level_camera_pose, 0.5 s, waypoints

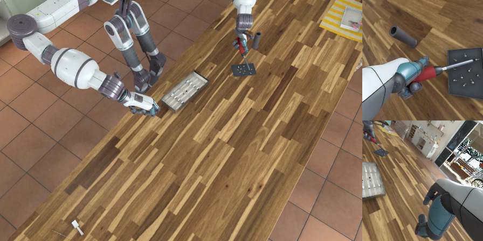R -169 1185 745, 0 100 0, 100 0 -8, 17, tips 25 32 133, 26 85 135, 9 55 93. L 332 1411 1371, -51 82 -24, -57 -53 -63, 0, tips 83 -118 98, 32 -40 85, 7 -40 74. Base. Camera 1469, 0 86 51, 100 0 0
R458796436500600500600500492017t500500500i500500500m500500500 L583853593449582476443447437000t500500500i500500500m500500500 B500500500

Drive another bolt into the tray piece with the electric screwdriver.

Rm500499500 L584854591449583476443447437000t500501501i500498494m500493496
